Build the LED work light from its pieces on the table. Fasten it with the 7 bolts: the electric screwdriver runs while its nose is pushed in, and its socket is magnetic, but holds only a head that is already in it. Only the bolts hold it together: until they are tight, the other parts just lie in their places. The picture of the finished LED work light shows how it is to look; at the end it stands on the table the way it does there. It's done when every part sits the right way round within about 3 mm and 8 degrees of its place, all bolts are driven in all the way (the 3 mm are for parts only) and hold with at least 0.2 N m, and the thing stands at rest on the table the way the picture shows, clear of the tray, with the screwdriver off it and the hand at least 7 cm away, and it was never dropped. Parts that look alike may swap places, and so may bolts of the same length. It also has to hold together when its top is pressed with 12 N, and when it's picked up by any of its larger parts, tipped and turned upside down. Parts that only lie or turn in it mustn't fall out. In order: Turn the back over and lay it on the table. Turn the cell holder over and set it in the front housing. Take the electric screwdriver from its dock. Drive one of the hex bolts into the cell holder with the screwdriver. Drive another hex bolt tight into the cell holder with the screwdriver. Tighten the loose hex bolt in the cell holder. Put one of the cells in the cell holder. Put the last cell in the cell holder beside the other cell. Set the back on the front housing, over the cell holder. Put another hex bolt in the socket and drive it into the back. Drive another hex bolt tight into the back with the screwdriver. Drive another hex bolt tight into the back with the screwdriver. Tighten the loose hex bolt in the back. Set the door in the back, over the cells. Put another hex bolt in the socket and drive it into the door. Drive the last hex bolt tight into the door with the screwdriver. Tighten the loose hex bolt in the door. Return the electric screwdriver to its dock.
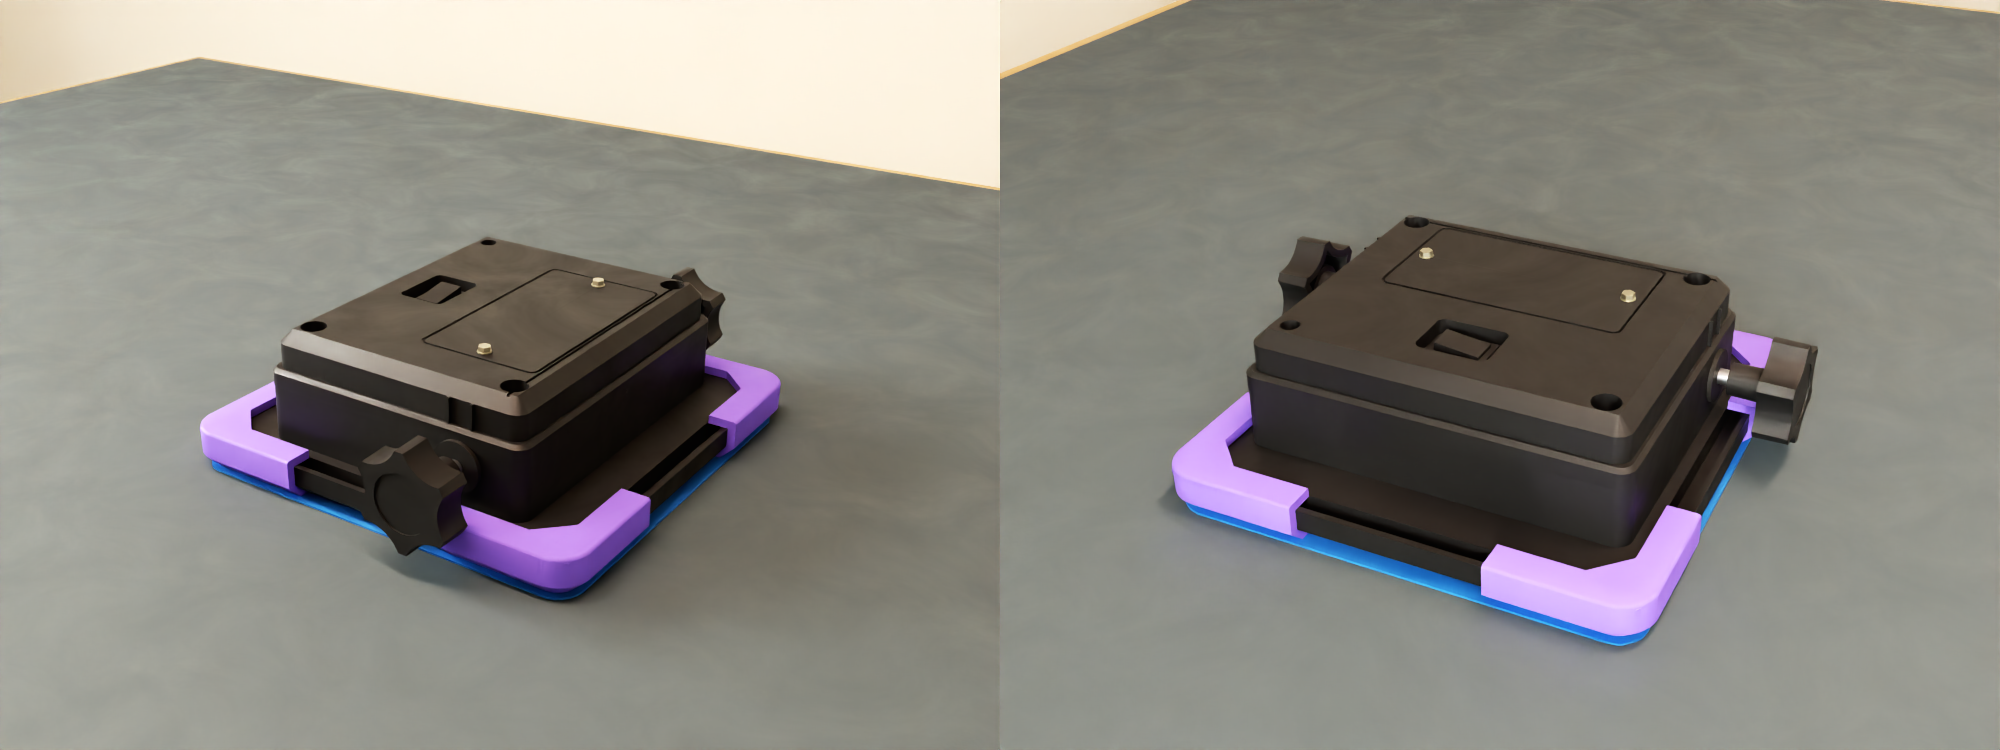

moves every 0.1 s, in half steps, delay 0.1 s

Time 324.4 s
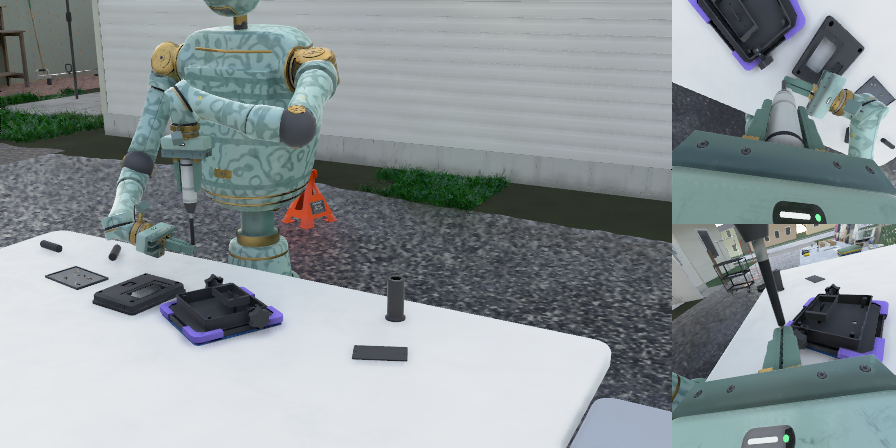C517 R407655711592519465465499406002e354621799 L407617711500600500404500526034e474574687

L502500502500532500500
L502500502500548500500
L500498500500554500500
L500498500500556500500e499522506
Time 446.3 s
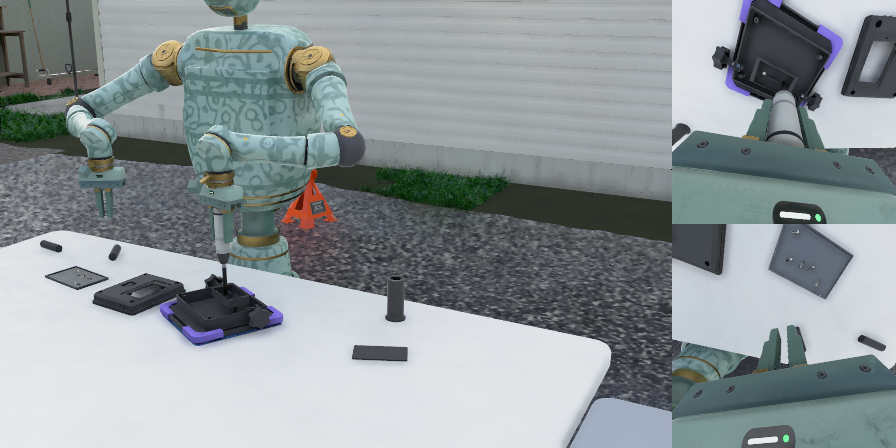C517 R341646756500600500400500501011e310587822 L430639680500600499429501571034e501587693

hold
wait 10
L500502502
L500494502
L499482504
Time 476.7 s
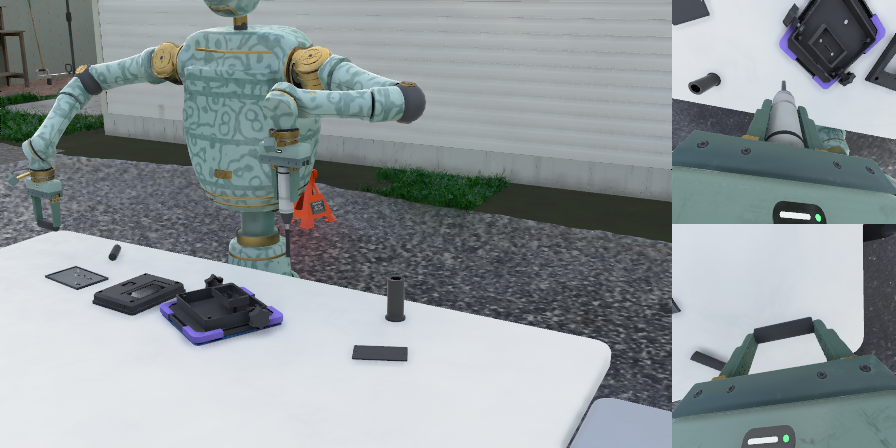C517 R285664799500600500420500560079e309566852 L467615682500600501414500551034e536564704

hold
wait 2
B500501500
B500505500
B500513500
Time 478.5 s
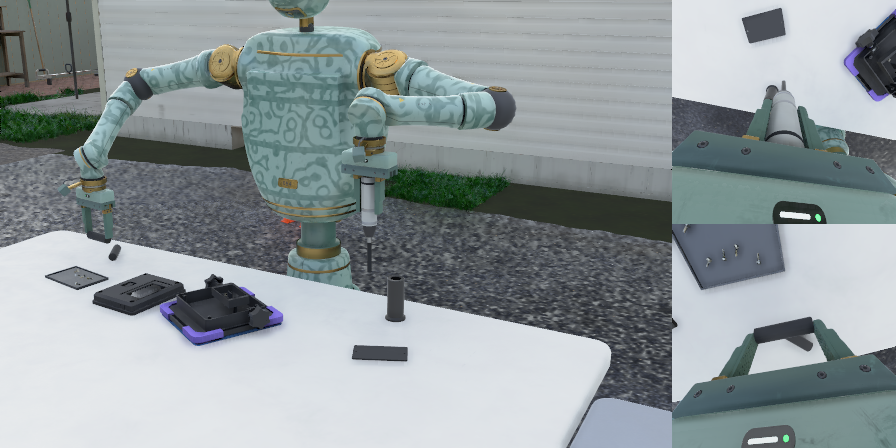C517 R335664767500600500420500559079e359566821 L519615653500600501413500550034e587563675

B500547501
B500542501
L497496504498500500500 B500535501
B500527501
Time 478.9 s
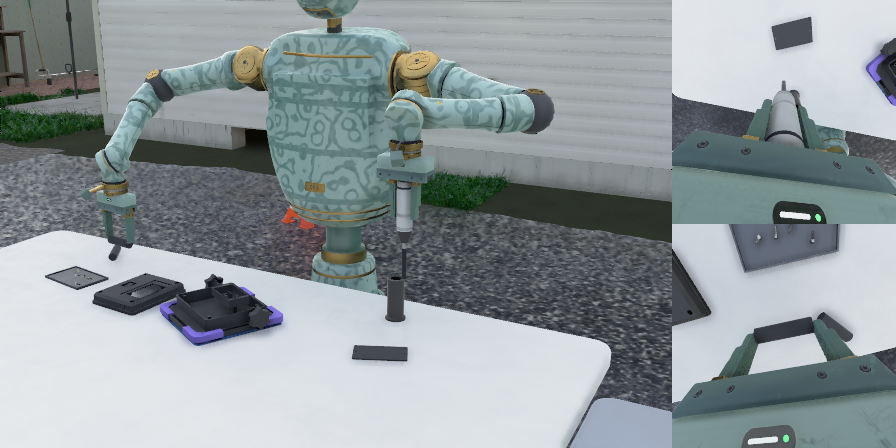C517 R351663758500600500419500559079e374566812 L535615644500600500413500549034e603563666

B500519501
B500511500
hold
hold
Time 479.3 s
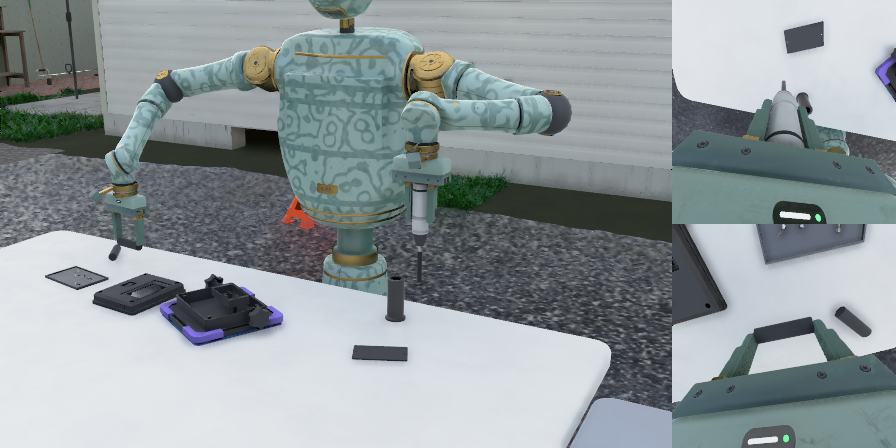C517 R356663755500600500419500559079e379566809 L540615641500600500413500549034e608563664

hold
hold
hold
hold
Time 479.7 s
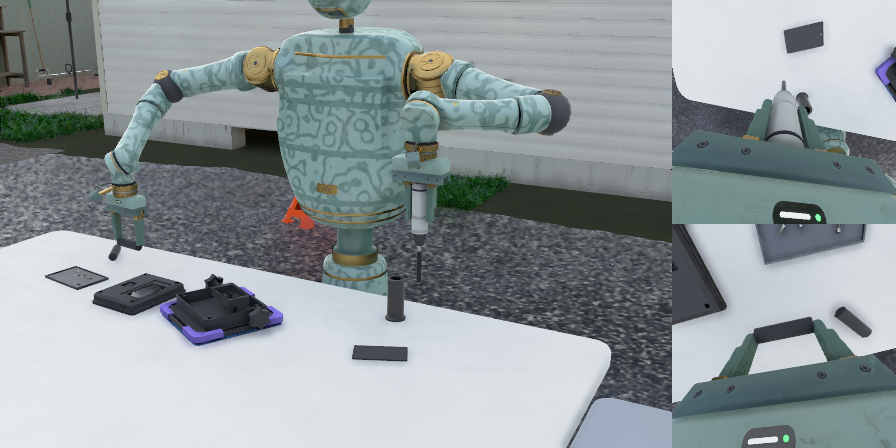C517 R356664755500600500419500559079e379566809 L539615642500600500413500549034e608563664

hold
hold
hold
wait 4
R500486500
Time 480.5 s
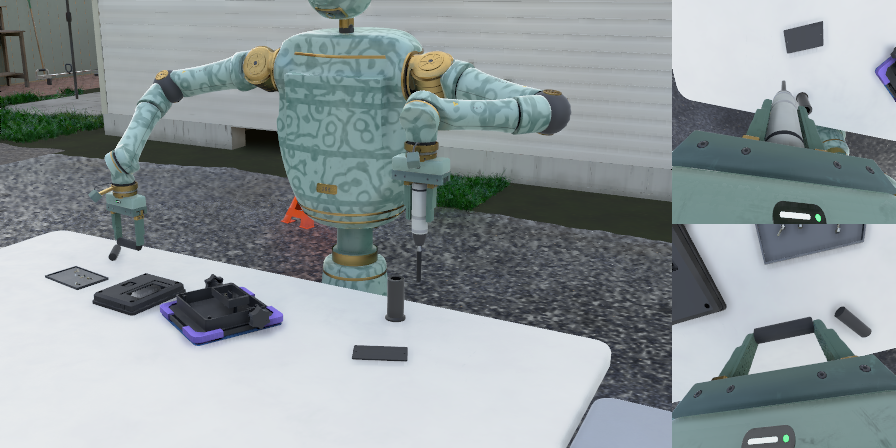C517 R355664755500600500419500559079e379566809 L539615642500600500413500549034e608563664

R500472500
R512458488500502500500
R528454472500504500500
R547466454500506500500
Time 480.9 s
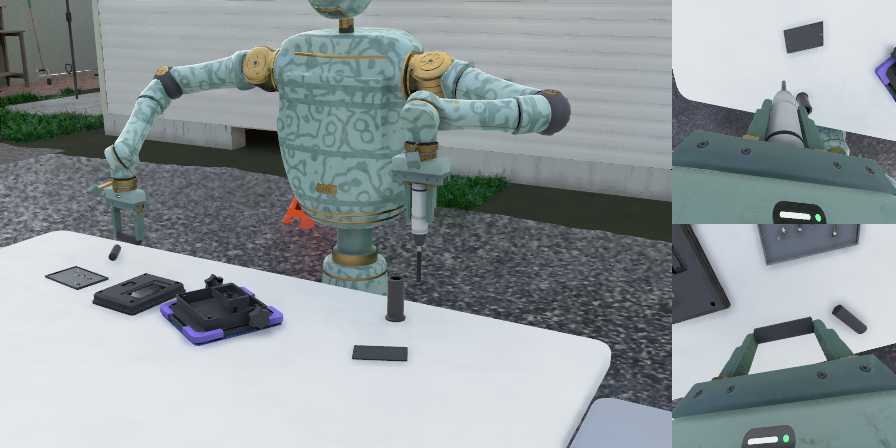C517 R357657753500600500420500560079e378563810 L539615642500600500413500549034e608563664

R561486440500508498500
R568498431500508498500
R567500426500510500500
R567498426500510500500
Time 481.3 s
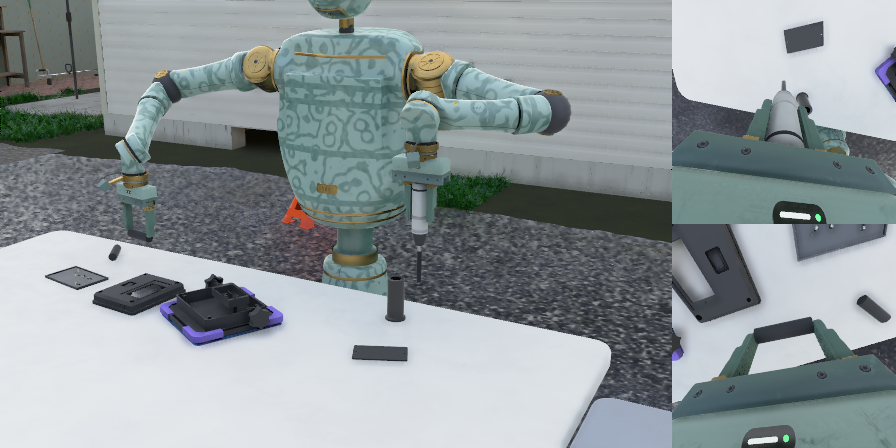C517 R370654740500600500423500564079e378570804 L539615642500600500413500549034e608563664

R566498428498508500500
R566498430498508500500
R568498431500510500500
R570496429500510500500
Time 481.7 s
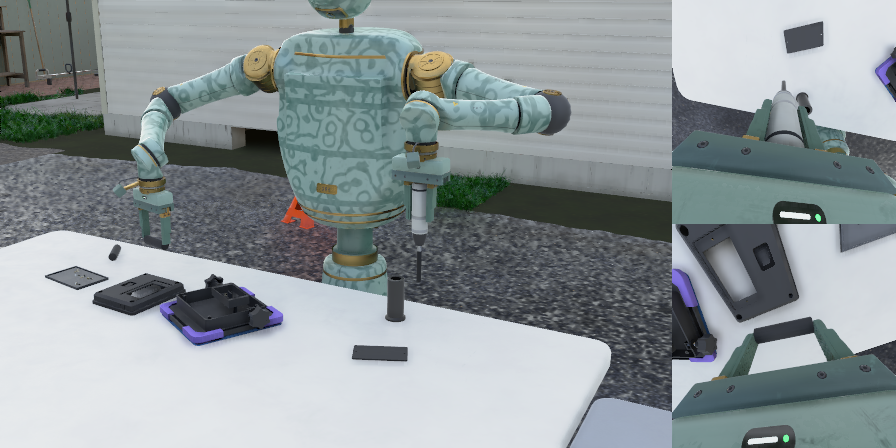C517 R383654725500600500428500570079e378581793 L539615642500600500413500549034e608563664

R570496429500508500500
R568498431498508500500
R568500431498508500500
R568498431498510500500
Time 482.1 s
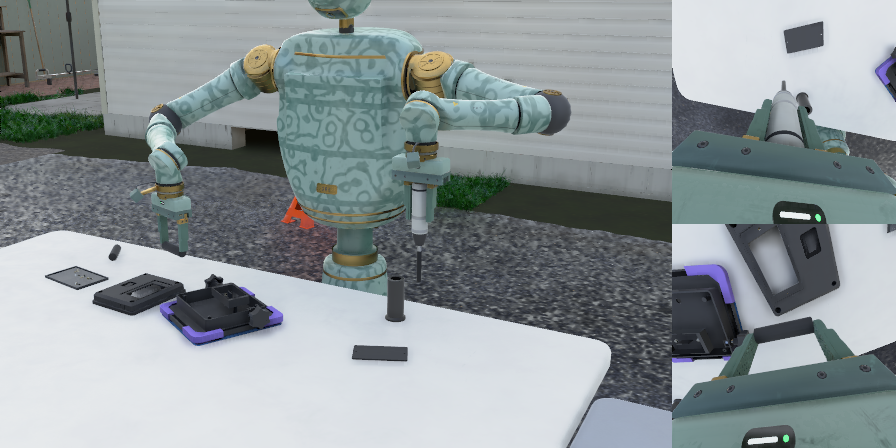C517 R398654710500600500433500574079e381590778 L539615642500600500413500549034e608563664

R566498430500510498500
R566498432500508498500
R566498432498508500500
R566500432498510500500
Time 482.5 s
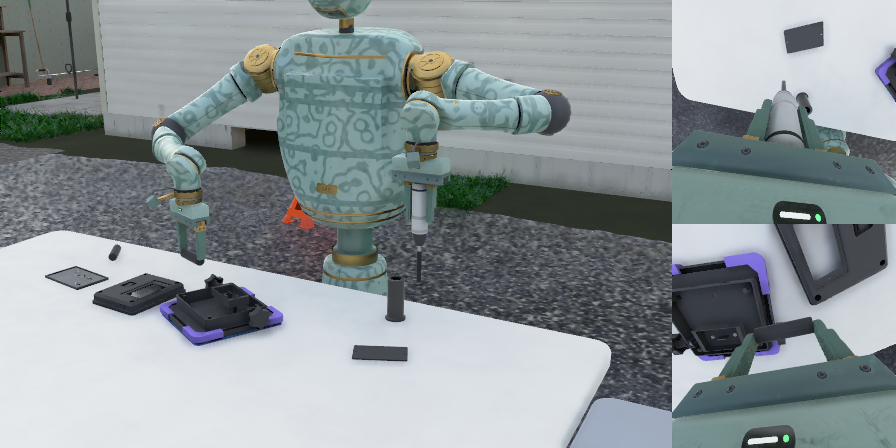C517 R412654696501600500438500578079e387595761 L539615642500600500413500549034e608563664

R566500430500510500500
R566502428500508500500
R564502428498508500500
R557510441498506500500
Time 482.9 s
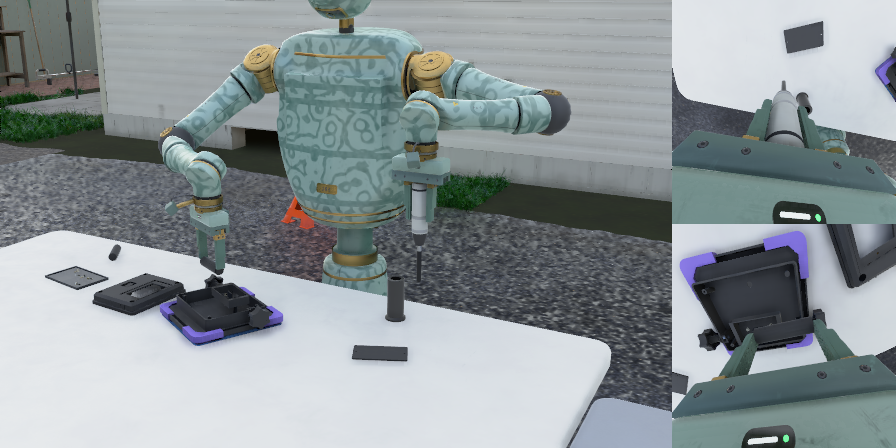C517 R426654680500600501443500582079e397597744 L539615642500600500413500549034e608563664

R542518457498506500500
R523526477
R507530495
R500522502
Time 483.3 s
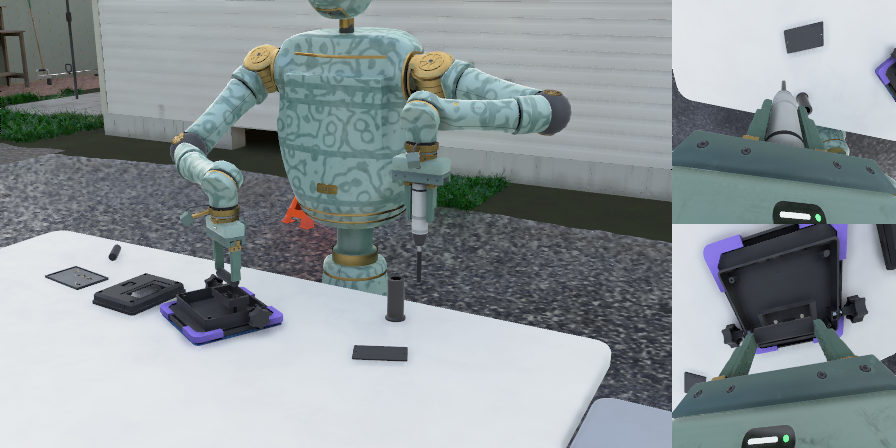C517 R434658672501600500446500584079e404599738 L539615642500600500413500549034e608563664

hold
hold
hold
hold
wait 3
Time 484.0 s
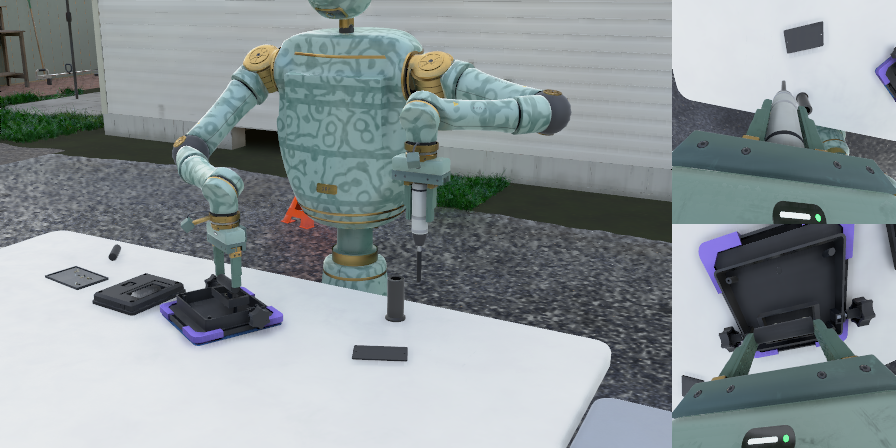C517 R433661673501600500446500584079e404600739 L539615642500600500413500549034e608563664

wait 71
R500500502498500500500
R495504503494500497500
R494506503492500497500
R494506503491500495500
R494504503491500495500
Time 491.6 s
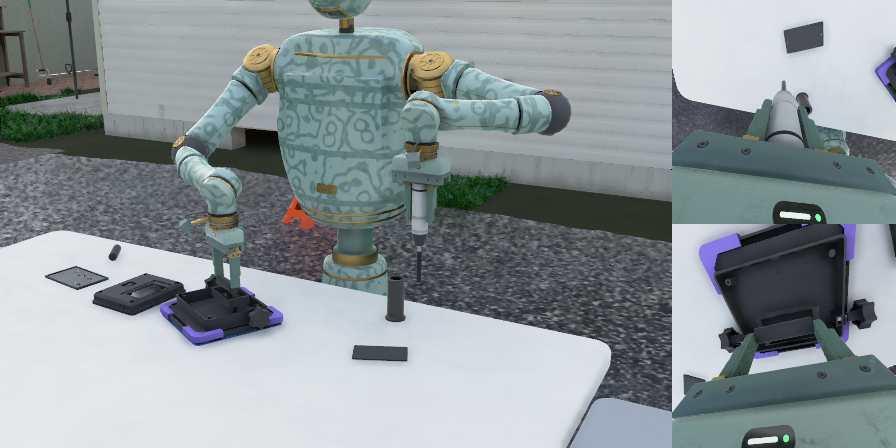C517 R433662673502600496446505584079e402601742 L539615642500600500413500549034e608563664

R495506503493500495500
R497508504
R498508502
R497506504498500500500
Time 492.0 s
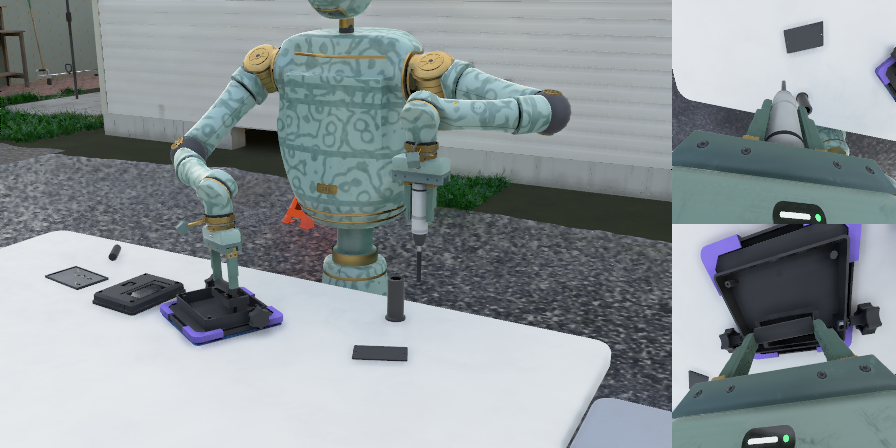C517 R432663673505600492446510584079e402602744 L539615642500600500413500549034e608563664

R497504506
R497504508504500503500
R497506504509500505500
R498508500511500508500
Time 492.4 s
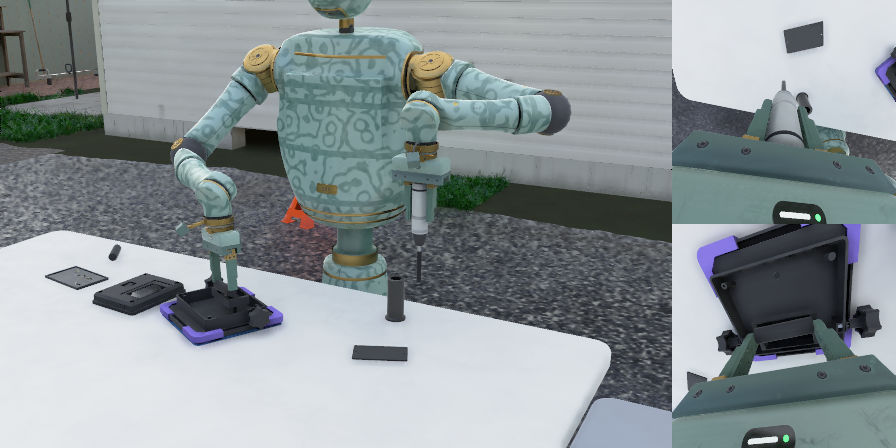C517 R431664674504600493446508584079e402602744 L539615642500600500413500549034e608563664

R498508500511500508500
R500508502507500505500
R502508502504500503500
R502510502
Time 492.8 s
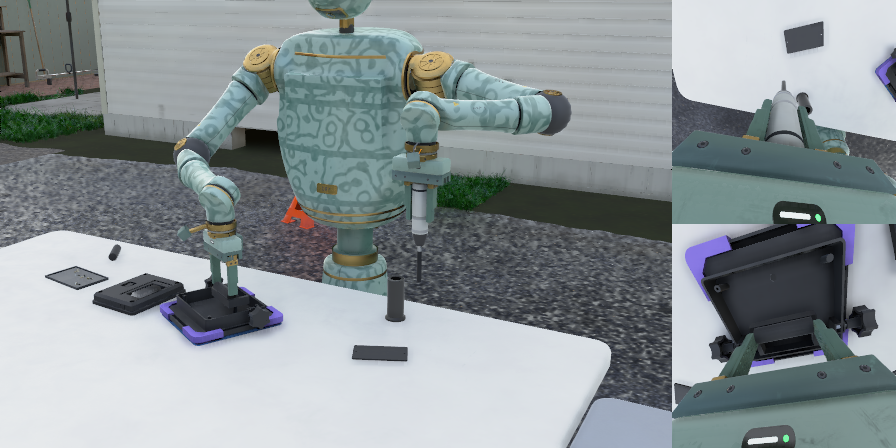C517 R431666674500600500446500584079e405602741 L539615642500600500413500549034e608563664

R500512502
R500508502
R500504502
hold
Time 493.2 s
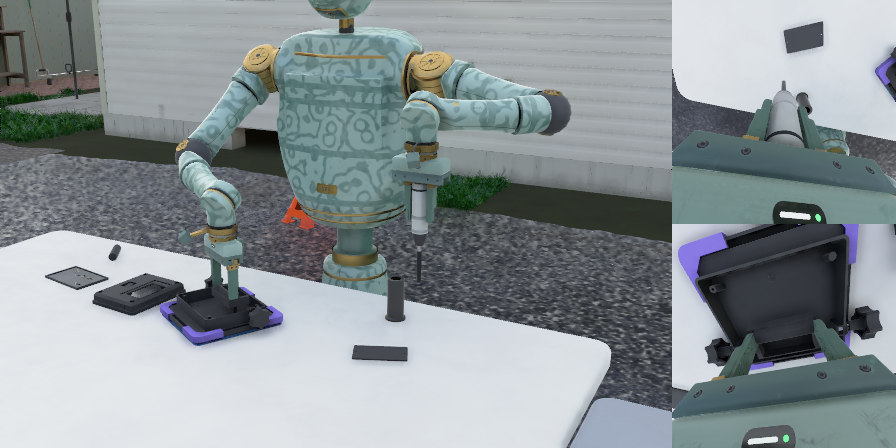C517 R431668674500600500446500584079e405602740 L539615642500600500413500549034e608563664

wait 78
R500500502
R500498502
hold
R500498502500500500514
R500498502500500500513
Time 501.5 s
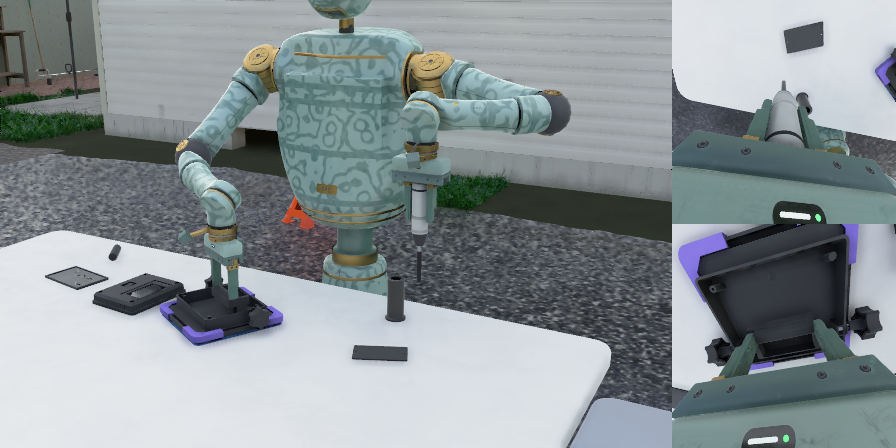C517 R431668674500600500446500584093e405602741 L539615642500600500413500549034e608563664

hold
hold
R500496500
R500488502
R498482502
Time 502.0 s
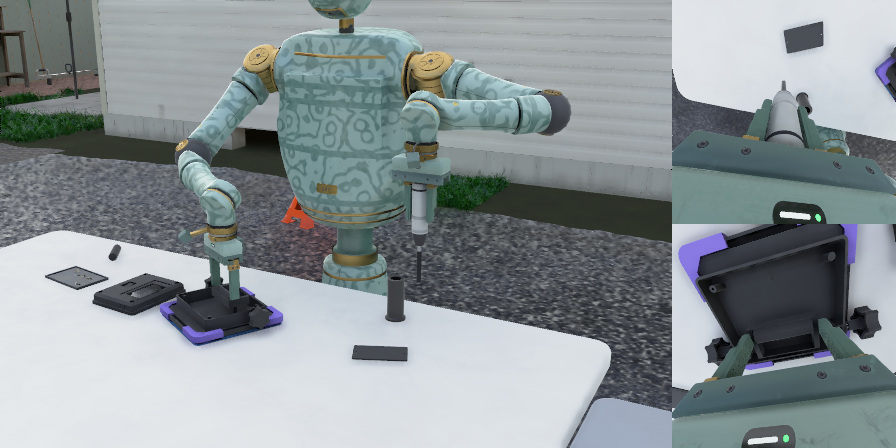C517 R431667674500600500446500584092e405602741 L539615642500600500413500549034e608563664

R498486502
hold
hold
R500500500500500500460
R500500500500500500460
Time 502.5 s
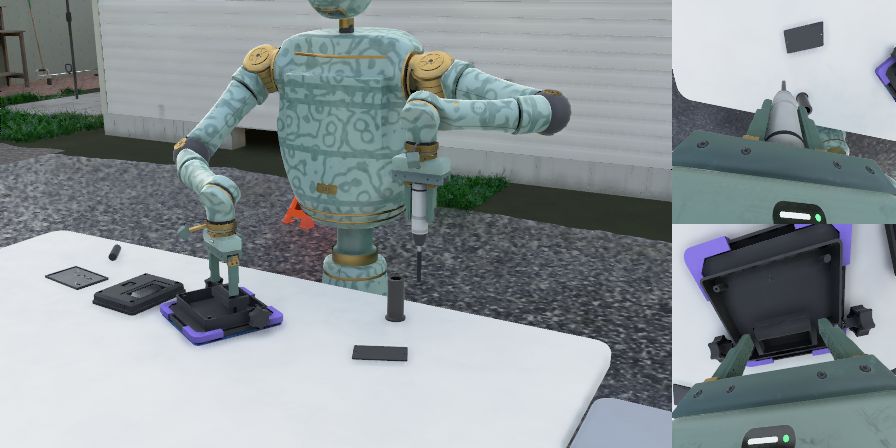C517 R431665674500600500446500584092e404601741 L539615642500600500413500549034e608563664

R500500500500500500460
R502498500500500500460
R502498502500500500461
hold
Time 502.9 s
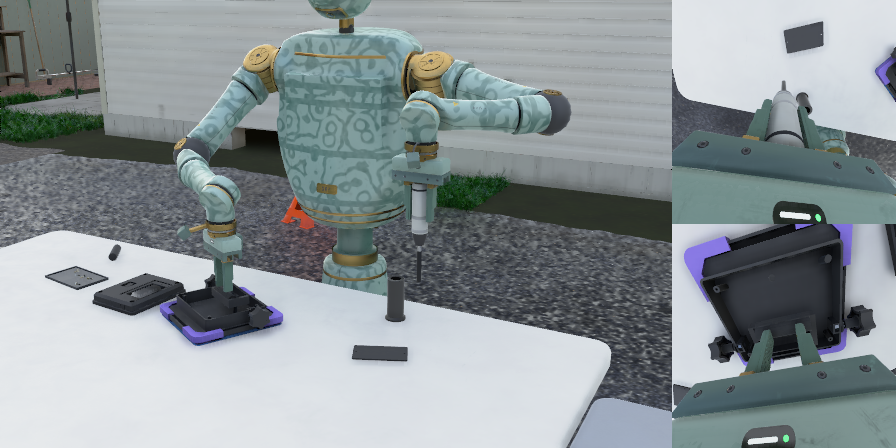C517 R431665674500600500446500584005e404601740 L539615642500600500413500549034e608563664

hold
R508502503
R513506506
R511510506
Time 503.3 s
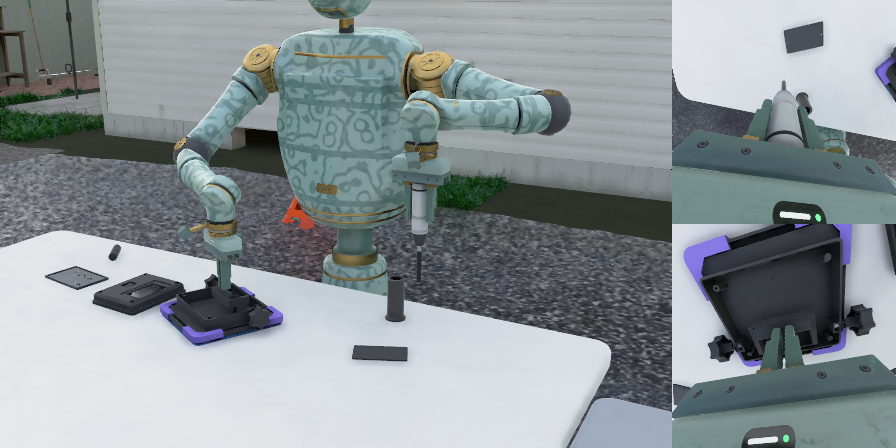C517 R432666674500600500446500584005e405602741 L539615642500600500413500549034e608563664

R504510503
R500506500
hold
R500506502
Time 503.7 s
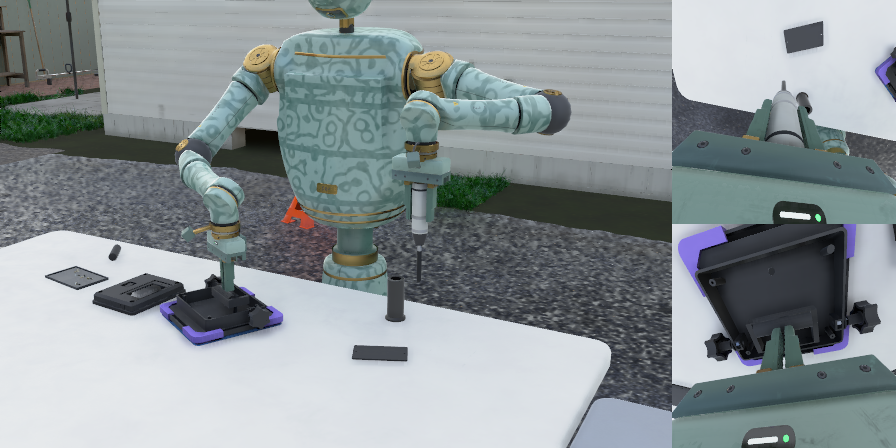C517 R433667675500600500446500584005e405602741 L539615642500600500413500549034e608563664

hold
hold
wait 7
R496508499
R490508497
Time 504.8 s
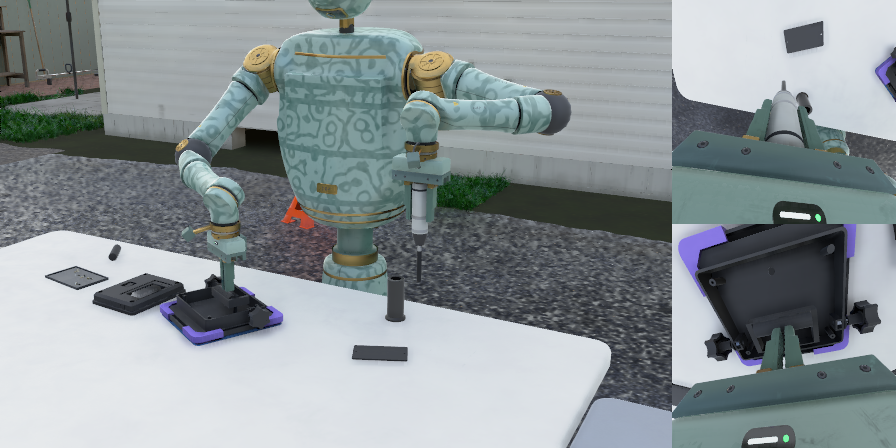C517 R433667675500600500446500584005e405602741 L539615642500600500413500549034e608563664

R489510494
R485510494
hold
hold
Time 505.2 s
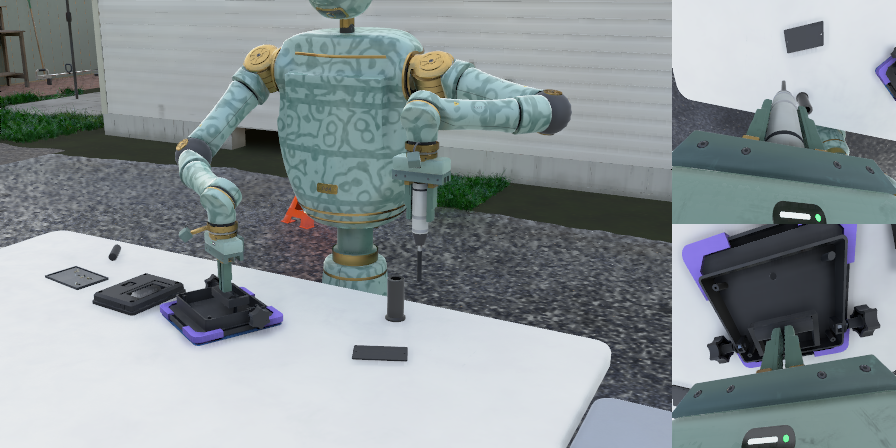C517 R431667674500600500446500584005e405602740 L539615642500600500413500549034e608563664

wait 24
R496510501
R492508499
R488508496
hold
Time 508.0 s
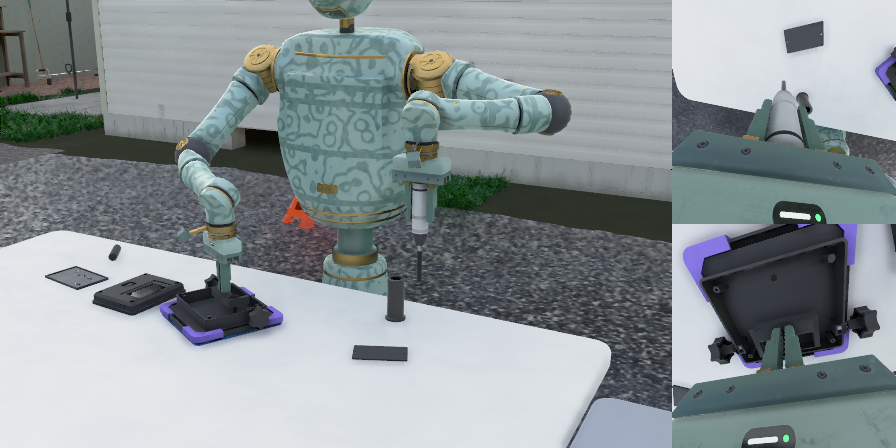C517 R430667673500600500446500584005e405602740 L540615642500600500413500549034e608563664

hold
hold
hold
hold
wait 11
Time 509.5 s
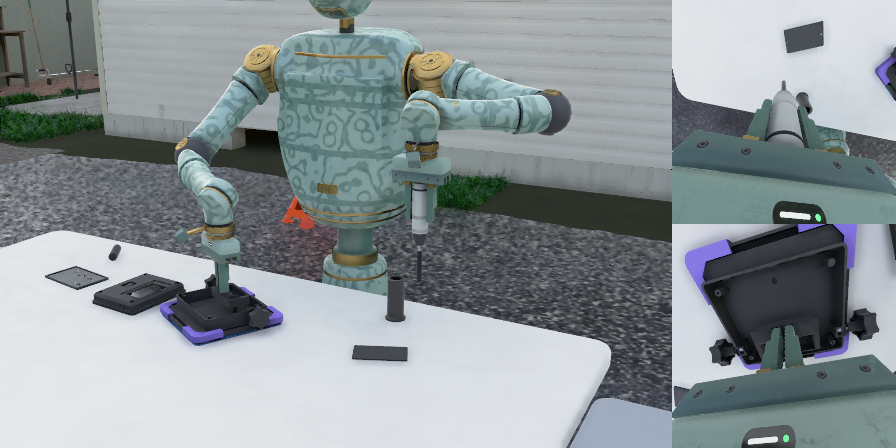C517 R430667673500600500446500584005e405602740 L539615642500600500413500549034e608563664

hold
hold
hold
hold
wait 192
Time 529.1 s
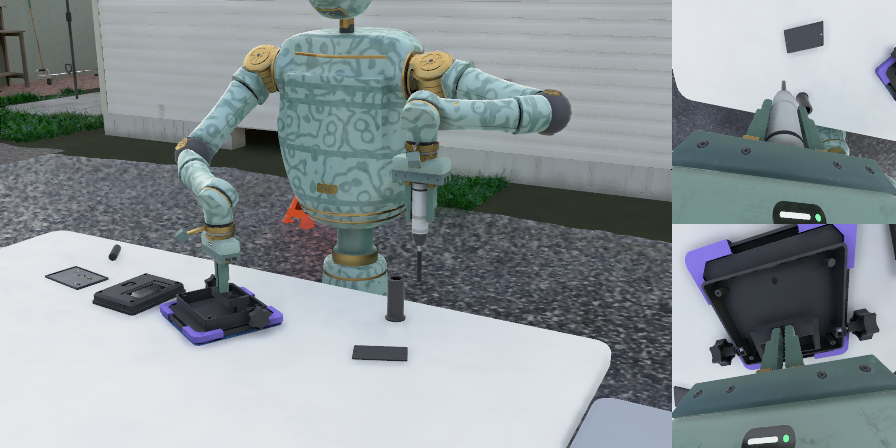C517 R430667673500600500446500584005e405602740 L539615642500600500413500549034e608563664

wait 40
R497506504
R499502504
R503496506
R507490507
R505490505
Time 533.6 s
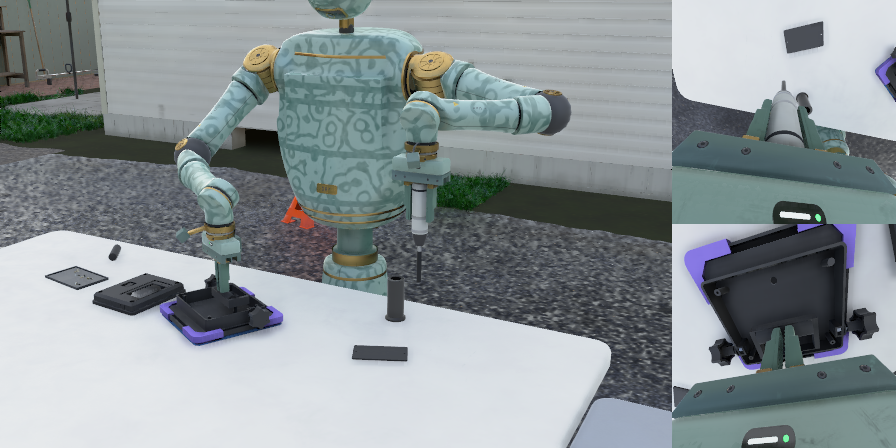C517 R430666674500600500446500584005e404602740 L539615642500600500413500549034e608564664

R504494503
hold
hold
hold
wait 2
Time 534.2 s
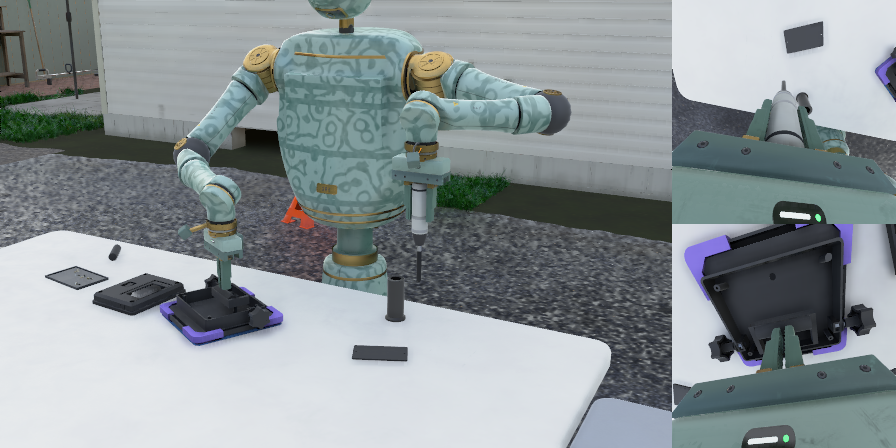C517 R431665674500600500446500584005e404601740 L539615642500600500413500549034e608563664

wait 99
R500494500
R500480500
R495464505500496500500
R481452522500486500500
R462456541500472500500
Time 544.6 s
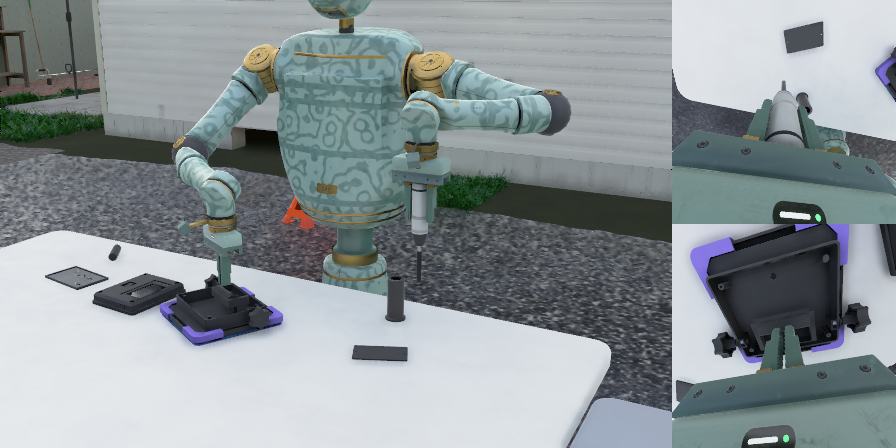C517 R430660675500600500444500583005e401599742 L539615642500600500413500549034e608563664

R443474559500458500500
R431492573500448500500
R430504581502446498500
R434506584502446500500
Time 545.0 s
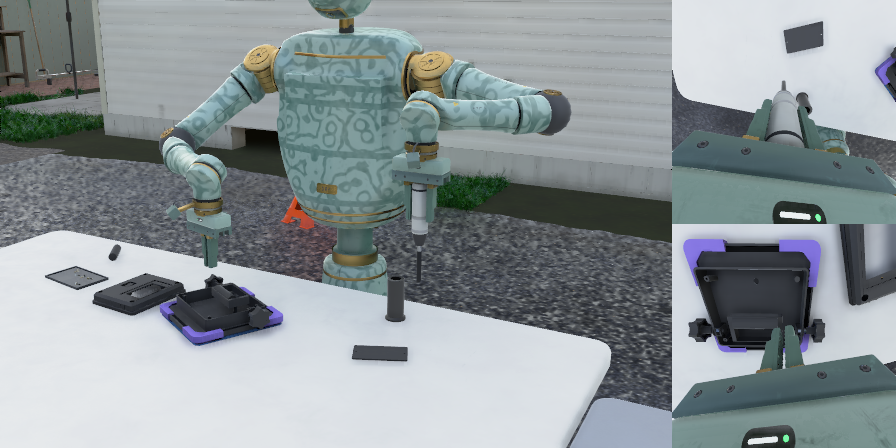C517 R418656688500600499421500561005e389596757 L539615642500600500413500549034e608563664

R436506582502444500500
R434504582500444500500
R432504579500446500500
R432506579502446500500
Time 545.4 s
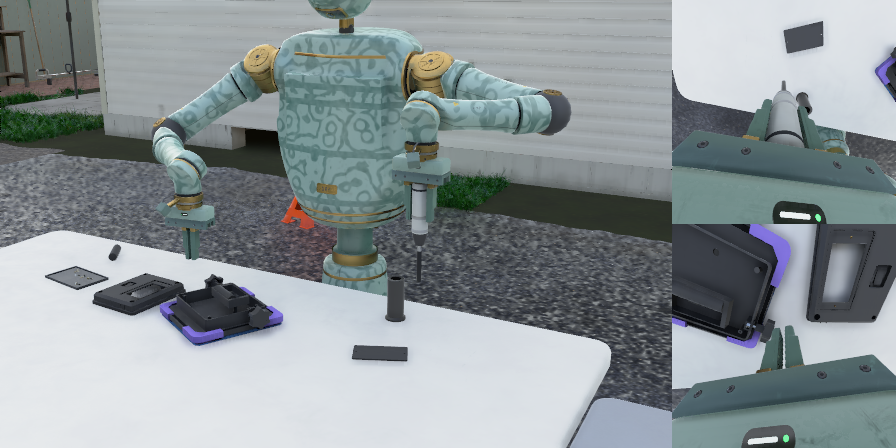C517 R405657705500600499403500525005e382591776 L539615642500600500413500549034e608563664

R437506578502446500500
R437504578500444500504
R433502577500444500500
R429502577500444500504
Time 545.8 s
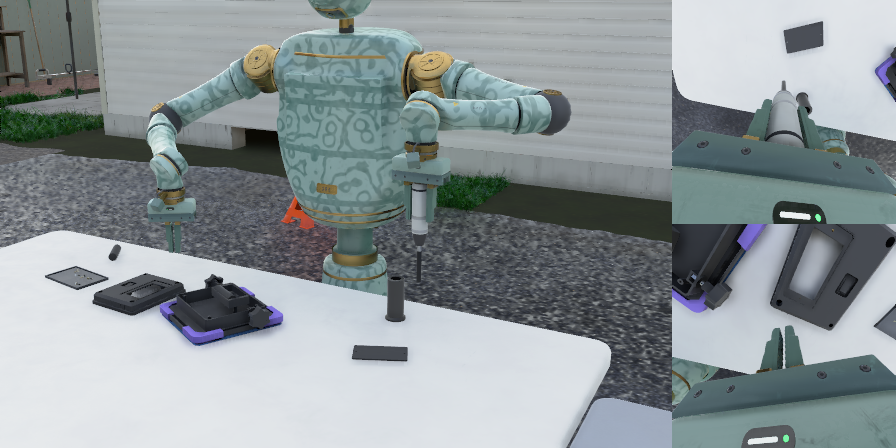C517 R391658721500600499401500486009e379582792 L539615642500600500413500549034e608563664

R430500579502446500500
R434500580502446500505
R434502580500444500500
R432504581500444500505
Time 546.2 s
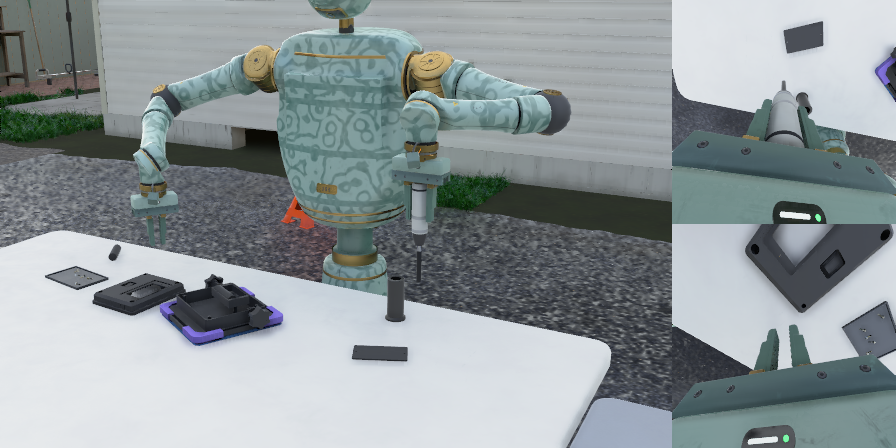C517 R376658737500600500414500448016e378571804 L539615642500600500413500549034e608563664

R430504581500444500500
R430504579500444500505
R434500580500444500500
R437498578500444500505
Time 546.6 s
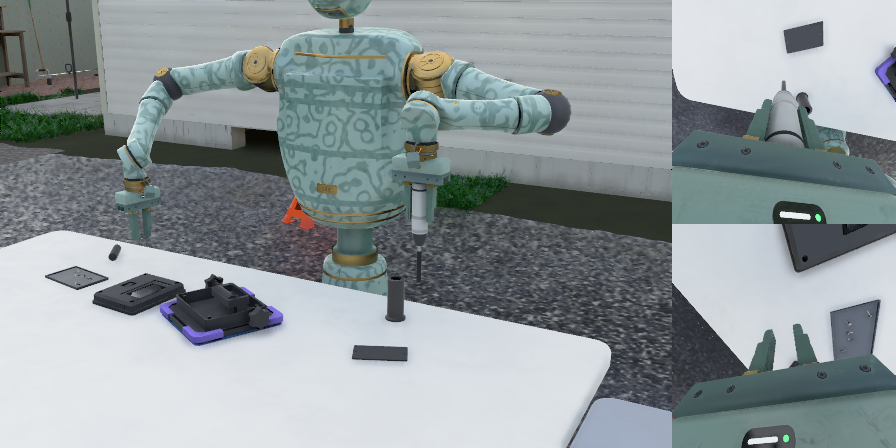C517 R362659754500600500442500419026e379561811 L539615642500600500413500549034e608563664

R433500577500444500500
R431502575500446500505
R431504577500446502500
R435508578500446502504
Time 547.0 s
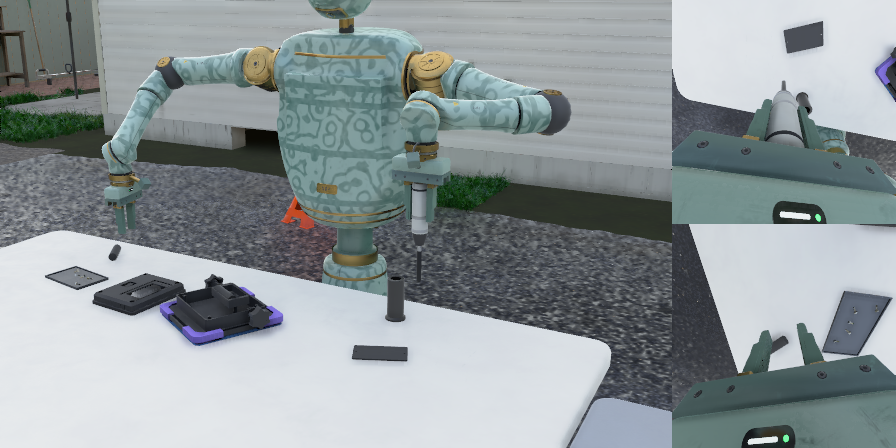C517 R348659770501600500478500402036e379556814 L539615642500600500413500549034e608563664

R442514571500450500500
R452522556500460500500
R472530530502478500500
R490530511502492502500
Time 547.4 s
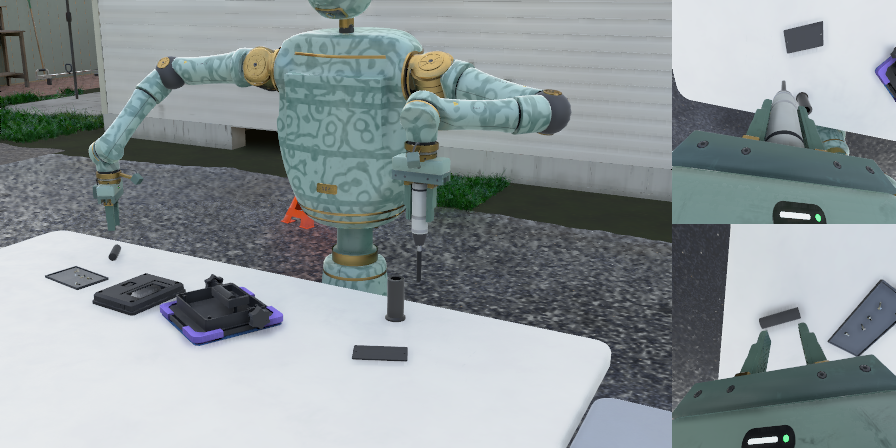C517 R336663783501600500509500400040e379560813 L539615642500600500413500549034e608563664

R500518500
hold
hold
hold
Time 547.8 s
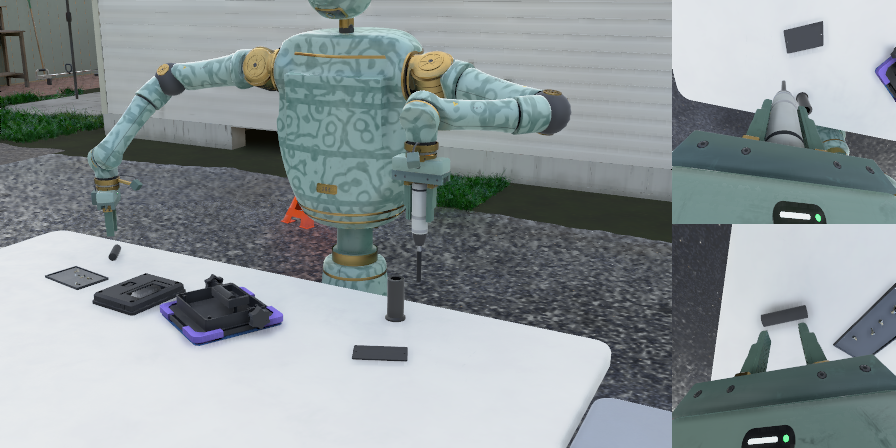C517 R336667784500600500511500401040e379562813 L539615642500600500413500549034e608563664

hold
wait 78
R502504500500500500522
R502518500
R504532501500500500540
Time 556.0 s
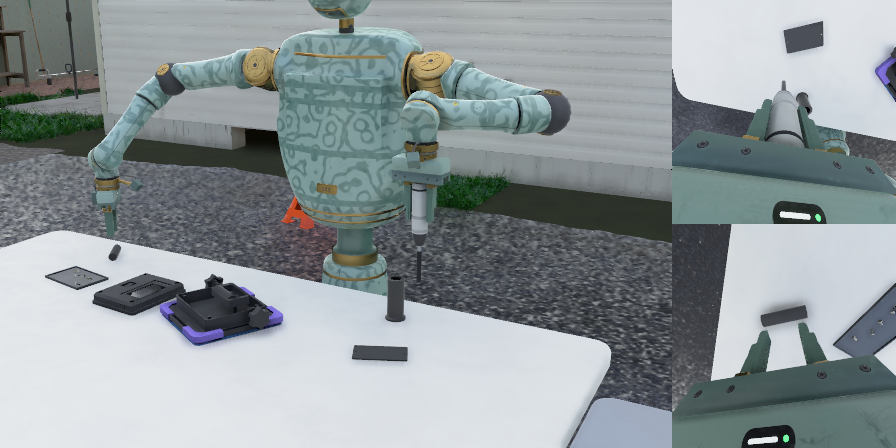C517 R336667783500600500511500401058e379563812 L539615642500600500413500549034e608563664

R504542501500500500530
R504542501500500500513
R502534502
R500524502
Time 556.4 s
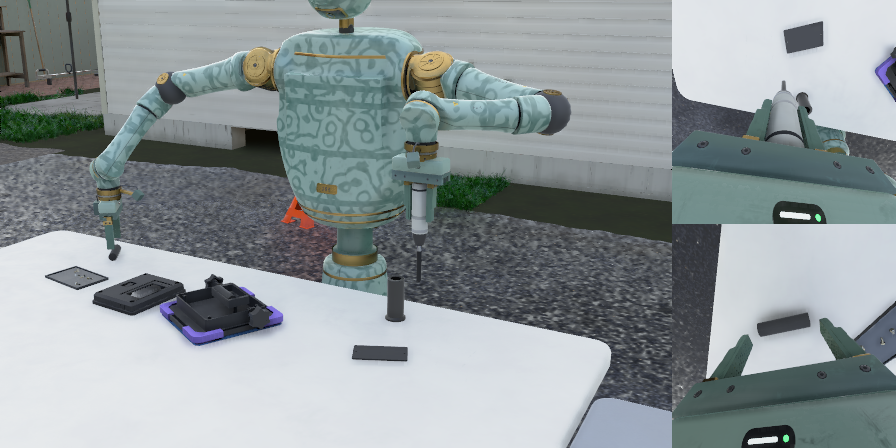C517 R337676783500600500511500401095e380570810 L539615642500600500413500549034e608563664

R500518502
R500512500
R500506500
hold
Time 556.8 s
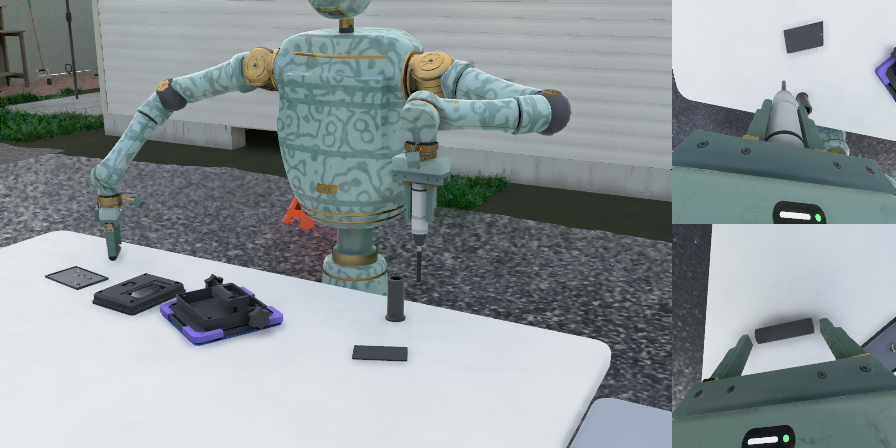C517 R337679783500600500511500401095e380572809 L539615642500600500413500549034e608563664

hold
R500500500500500500470
hold
hold
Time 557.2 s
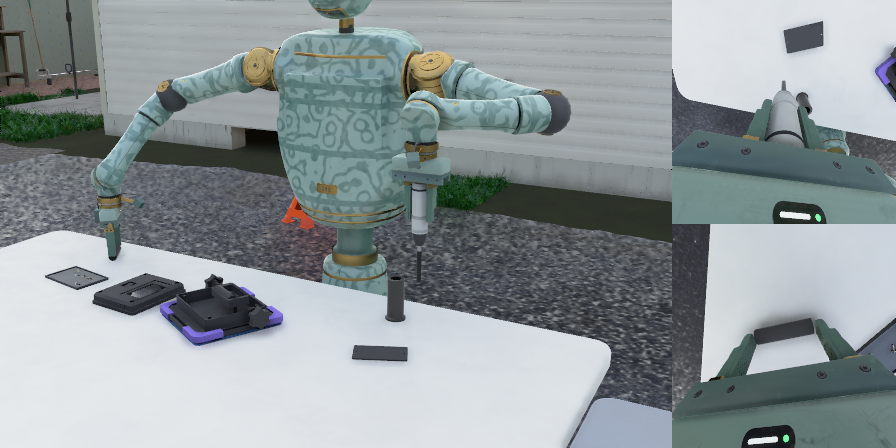C517 R337679783500600500511500401079e380573809 L539615642500600500413500549034e608563664

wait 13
R502494500
R500480500
R500462502
R498438502
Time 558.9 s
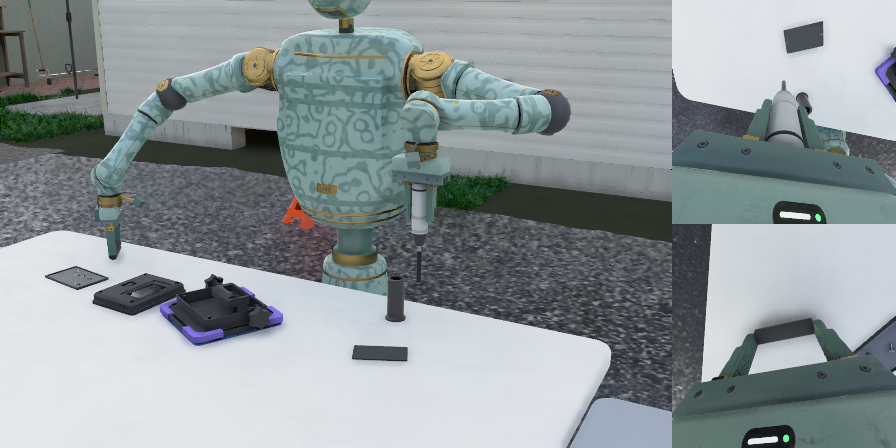C517 R337677783500600500511500401079e380569810 L539615642500600500413500549034e608563664

R509432491
R535448463498496498500
R559472440498492498500
R567486425500490500500
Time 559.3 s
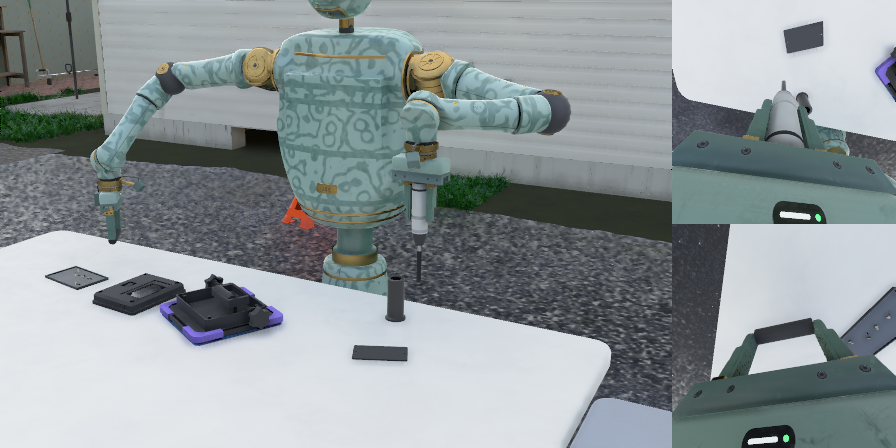C517 R341665778500600500513500401079e379559813 L539615642500600500413500549034e608563664

R570492421500490500500
R572492421500492500500
R571492425500492498500
R569494427500490498500
